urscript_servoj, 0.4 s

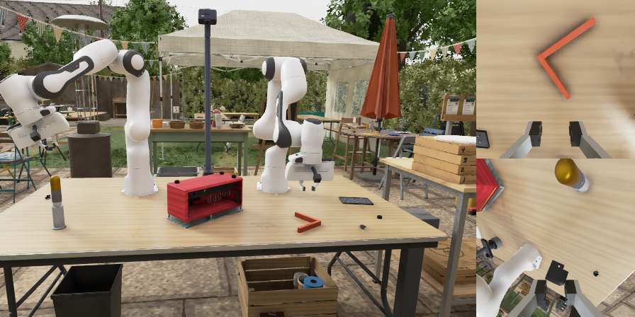R joints -75 -4 29 125 10 83 -60, 384 -646 1062, -18 39 -90, 14 -90 -42, 21. L joints 24 3 -28 149 3 29 -9, 497 395 901, 0 -1 -100, -3 -100 1, 32. Camera 1767 -81 1281, -97 14 -19, 13 99 2
servoj([-1.3059, -0.0733, 0.5035, 2.1819, 0.1754, 1.4494, -1.0521]) # right
rq_move(188) # right
servoj([0.4130, 0.0467, -0.4851, 2.6027, 0.0574, 0.5060, -0.1551]) # left
rq_move(153) # left

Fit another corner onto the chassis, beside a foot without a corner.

servoj([-1.2093, -0.0181, 0.5794, 2.1426, 0.2939, 1.4874, -0.6882]) # right
rq_move(194) # right
servoj([0.3270, 0.2518, -0.5330, 2.4135, 0.2502, 0.5251, -0.4232]) # left
